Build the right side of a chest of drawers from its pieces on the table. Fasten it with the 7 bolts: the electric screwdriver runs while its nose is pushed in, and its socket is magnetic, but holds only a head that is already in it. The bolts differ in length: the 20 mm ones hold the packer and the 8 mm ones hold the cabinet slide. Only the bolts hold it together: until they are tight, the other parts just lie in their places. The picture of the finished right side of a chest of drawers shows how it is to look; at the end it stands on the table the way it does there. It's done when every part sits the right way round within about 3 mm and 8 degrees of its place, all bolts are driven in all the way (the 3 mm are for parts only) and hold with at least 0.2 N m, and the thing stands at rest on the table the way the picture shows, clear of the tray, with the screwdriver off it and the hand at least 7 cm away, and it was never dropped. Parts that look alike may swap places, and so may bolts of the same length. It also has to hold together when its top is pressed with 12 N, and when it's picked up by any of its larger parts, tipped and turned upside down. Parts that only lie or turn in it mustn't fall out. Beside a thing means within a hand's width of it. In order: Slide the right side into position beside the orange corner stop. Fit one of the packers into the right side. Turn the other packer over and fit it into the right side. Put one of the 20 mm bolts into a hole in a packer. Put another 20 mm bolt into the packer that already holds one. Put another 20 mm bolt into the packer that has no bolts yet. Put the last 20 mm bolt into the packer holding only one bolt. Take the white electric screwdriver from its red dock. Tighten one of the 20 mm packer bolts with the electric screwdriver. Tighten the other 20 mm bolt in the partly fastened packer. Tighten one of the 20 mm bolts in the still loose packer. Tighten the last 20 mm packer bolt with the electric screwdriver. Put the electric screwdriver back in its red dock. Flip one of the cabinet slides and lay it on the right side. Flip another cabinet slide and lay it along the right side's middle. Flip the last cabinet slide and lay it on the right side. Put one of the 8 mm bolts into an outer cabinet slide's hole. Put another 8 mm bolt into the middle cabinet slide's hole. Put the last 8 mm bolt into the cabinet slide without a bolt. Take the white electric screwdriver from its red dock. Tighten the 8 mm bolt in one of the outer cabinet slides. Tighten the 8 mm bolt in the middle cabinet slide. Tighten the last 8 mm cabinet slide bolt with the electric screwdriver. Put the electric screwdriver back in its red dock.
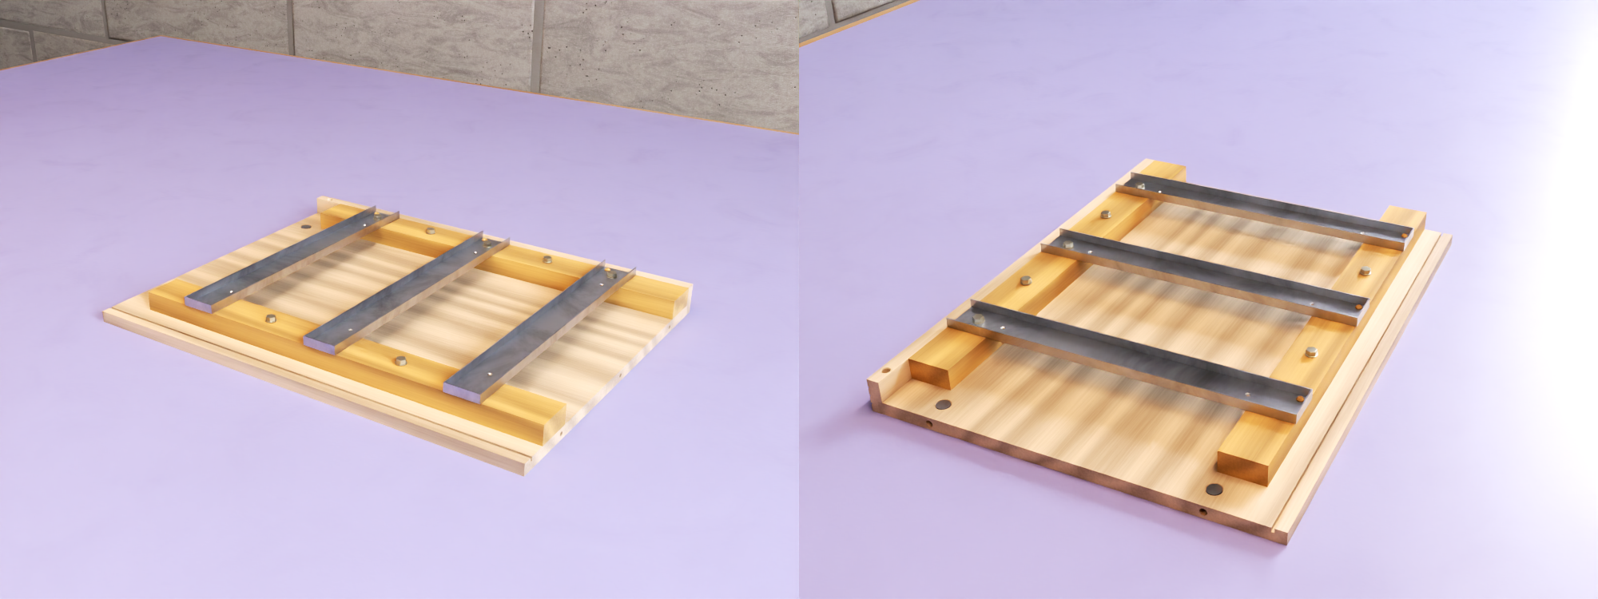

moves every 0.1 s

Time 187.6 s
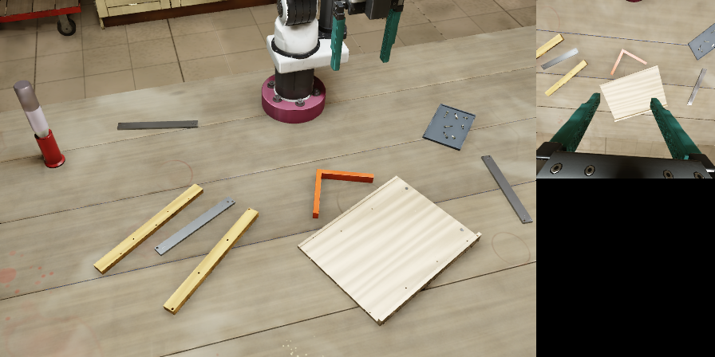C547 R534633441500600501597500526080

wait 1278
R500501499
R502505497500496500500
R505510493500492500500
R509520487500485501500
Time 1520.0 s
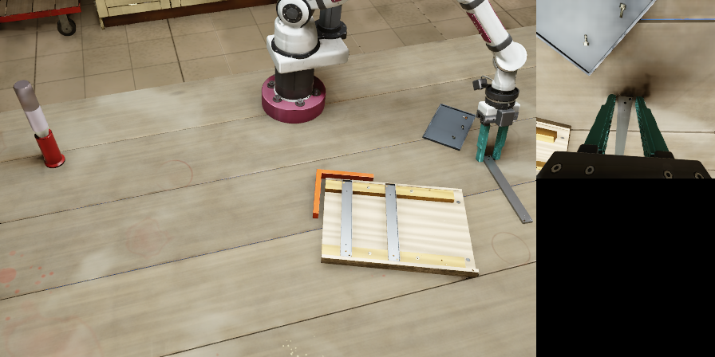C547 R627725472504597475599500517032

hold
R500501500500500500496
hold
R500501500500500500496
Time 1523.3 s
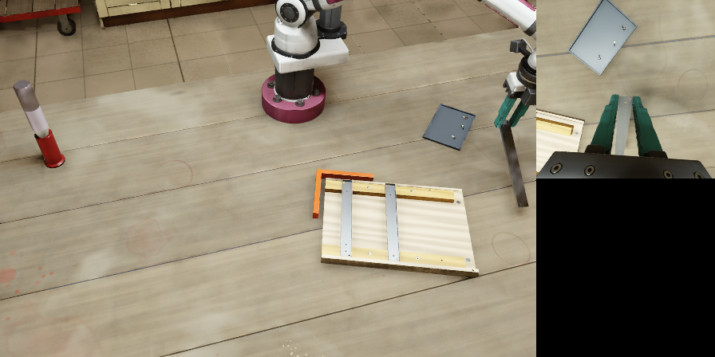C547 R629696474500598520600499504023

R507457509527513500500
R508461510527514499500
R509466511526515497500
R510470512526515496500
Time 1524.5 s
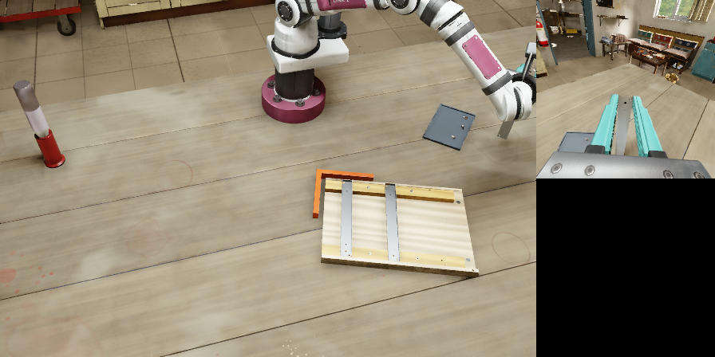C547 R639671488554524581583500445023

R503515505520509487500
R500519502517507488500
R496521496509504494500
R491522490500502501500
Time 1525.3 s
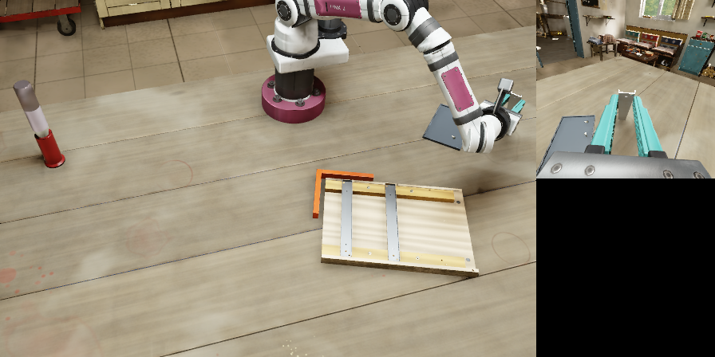C547 R632688479560530574578500437023

R484528479476500520500
R484529480476500520500
R485529482476500520500
R486530483475500519500
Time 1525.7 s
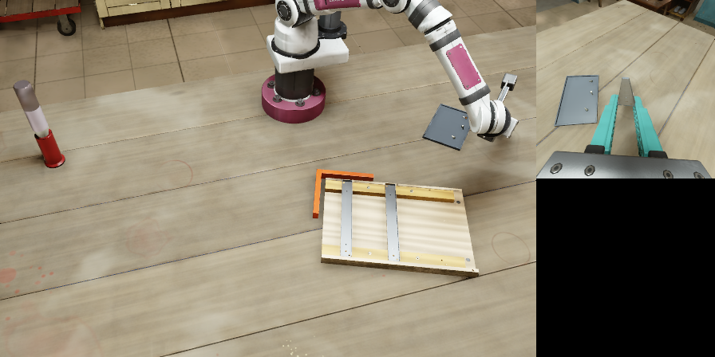C547 R626699472548565559578500437023

R487531484475500520500
R489531485475500521500
R490531487476500520500
R491531489476500518500
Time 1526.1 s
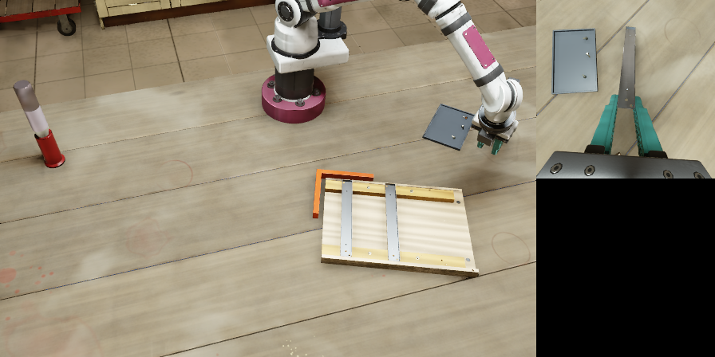C547 R621712466526591533578501437023

R493529491478500517500
R496526493480500516500
R499522495482500513500
R500517496485500509500
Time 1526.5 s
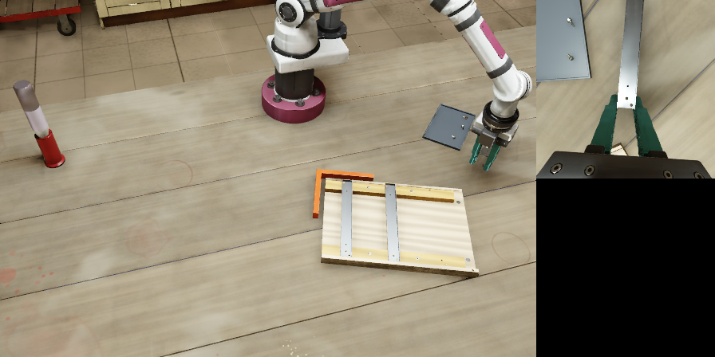C547 R620723464506599508578500437023

R500511497490500506500
R500507498494500504500
R500504499496500503500
R500502499498500501514
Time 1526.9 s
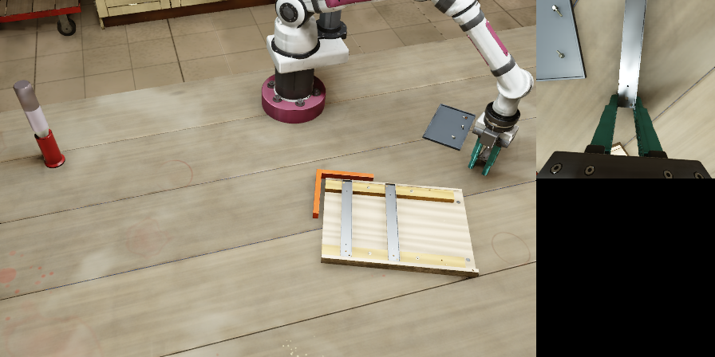C547 R619725463500600500578500437023

R500501500500500500512
hold
hold
hold
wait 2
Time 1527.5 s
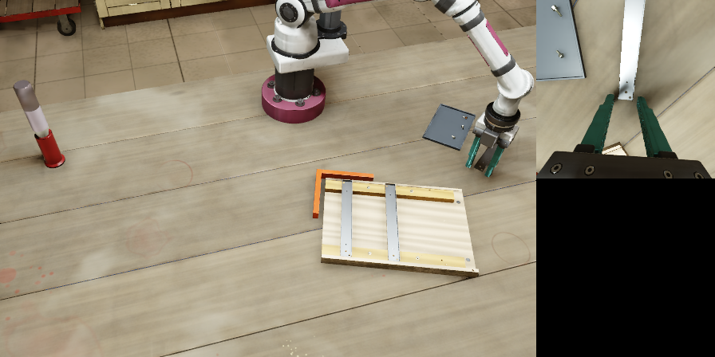C547 R620725463501600501578500437037

hold
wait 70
R500499500
R500495500
R500489499
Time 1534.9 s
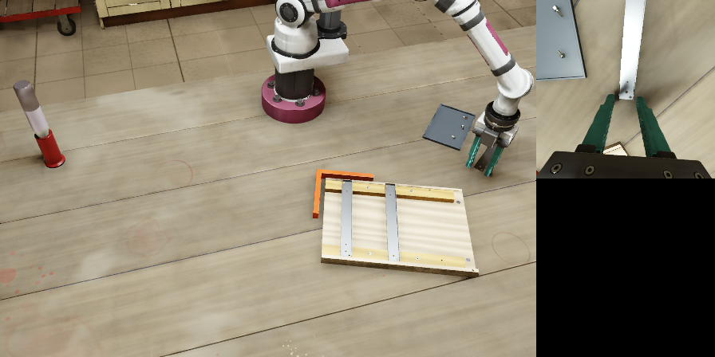C547 R619725463501600501578500437035

R500483499
R502479501
R504479505
R510483512
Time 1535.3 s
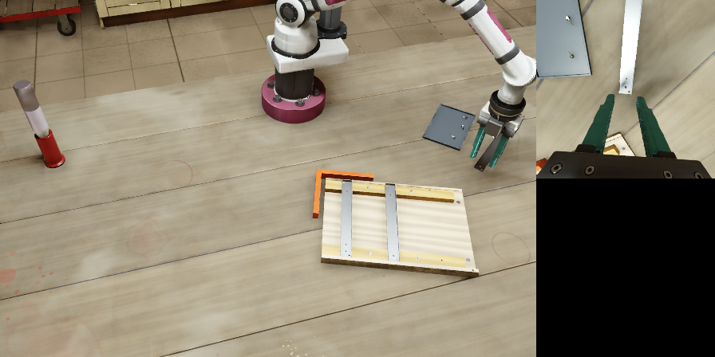C547 R620717464501600500578499437035

R517490520
R525496528
R529502534
R527506534
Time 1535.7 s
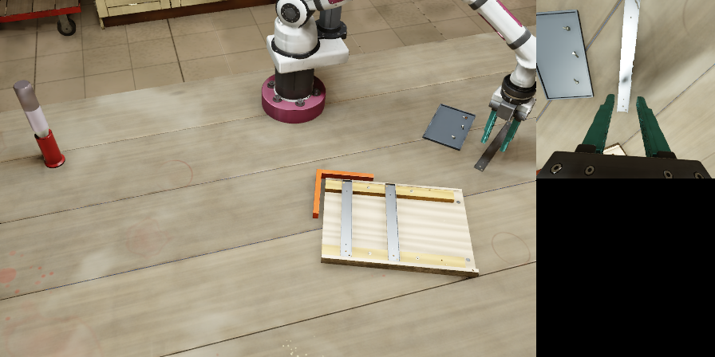C547 R629715475500600500578500437035

R521508528
R513509519
R507509509
R503505503
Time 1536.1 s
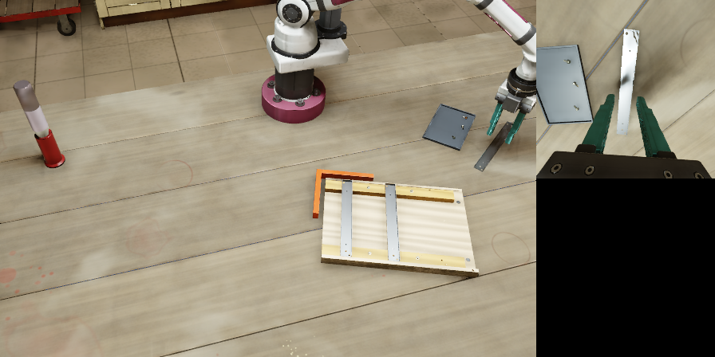C547 R635718483500600500578500437035

R501502501
hold
hold
hold
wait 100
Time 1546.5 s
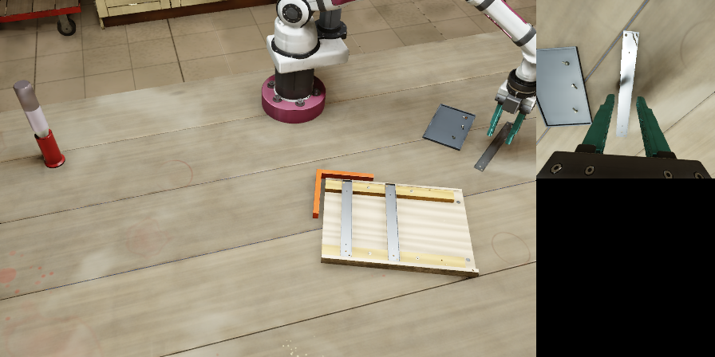C547 R636719484501600501578500437035

R500502500
R500506500
R500511499
R500515499
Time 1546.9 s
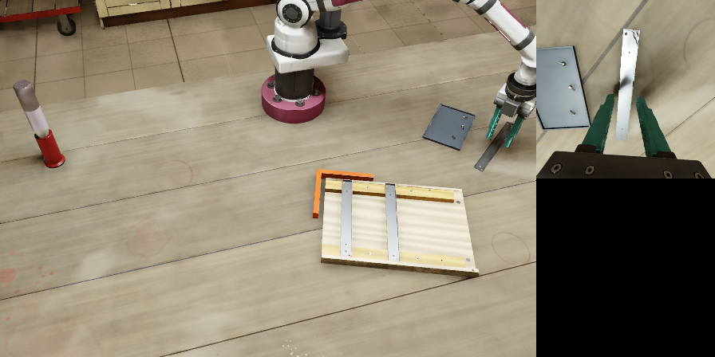C547 R636722483501600501578500437035

R500515500
R500511500
R500506500
hold
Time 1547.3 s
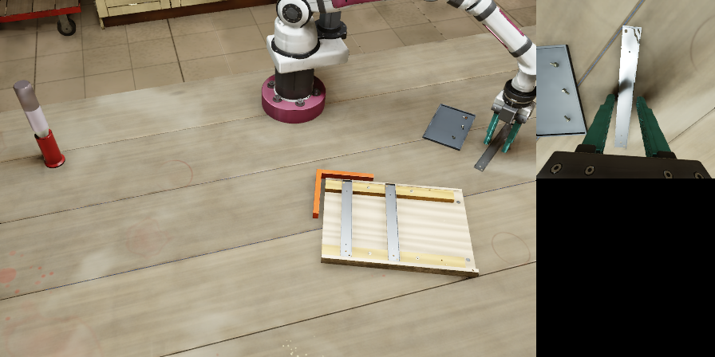C547 R636725483501600501578500437035

hold
R500501500500500500494
hold
hold
R500501500500500500494
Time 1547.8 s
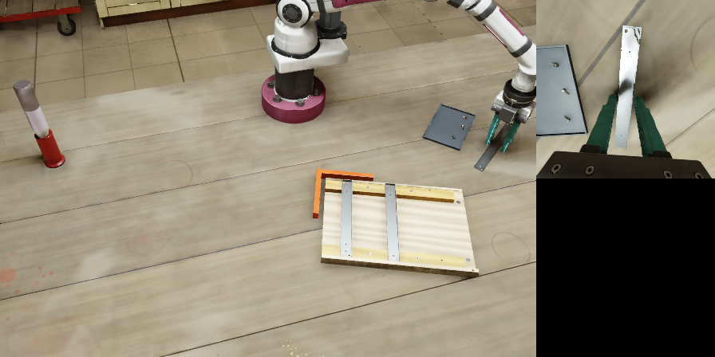C547 R636725483501600501578500437024

hold
R500501500500500500494
hold
R500501500500500500494
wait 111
R499500500
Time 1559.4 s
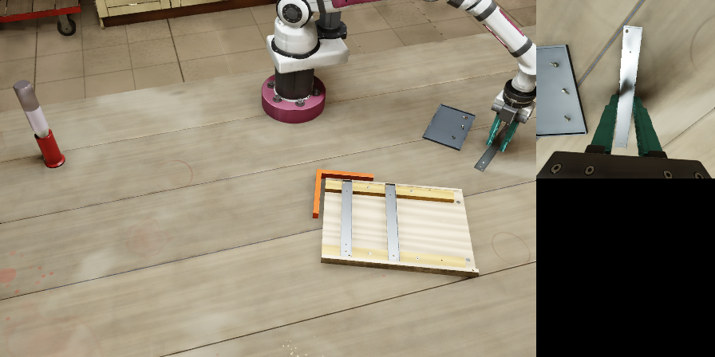C547 R636725483501600501578500437023

R499497500
R499492500
R500485500
R500479500
